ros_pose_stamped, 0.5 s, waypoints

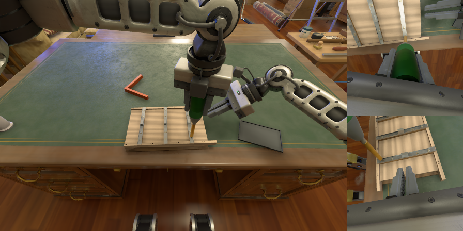R 444 -130 90, -3 76 -65, 100 4 1, 5. L 373 -60 189, 1 0 -100, -31 -95 0, 37. Base. Head 0 50. Camera 117 0 464, 64 0 -77, 0 -100 0
right_pose: {position: {x: 0.4440, y: -0.1299, z: 0.0899}, orientation: {x: -0.627, y: -0.657, z: -0.292, w: 0.300}}
right_gripper: {position: 0.0053}
left_pose: {position: {x: 0.3733, y: -0.0605, z: 0.1887}, orientation: {x: 0.988, y: -0.157, z: 0.004, w: 0.000}}
left_gripper: {position: 0.0373}
base: {forward: 0.0000, left: 0.0000, turn_left: 0.000}
head: {pan: -0.002, tilt: 0.872}

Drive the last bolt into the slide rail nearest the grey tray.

right_pose: {position: {x: 0.4439, y: -0.1298, z: 0.0900}, orientation: {x: -0.627, y: -0.657, z: -0.292, w: 0.300}}
right_gripper: {position: 0.0077}
left_pose: {position: {x: 0.3727, y: -0.0592, z: 0.1886}, orientation: {x: 0.988, y: -0.157, z: 0.005, w: 0.000}}
left_gripper: {position: 0.0000}
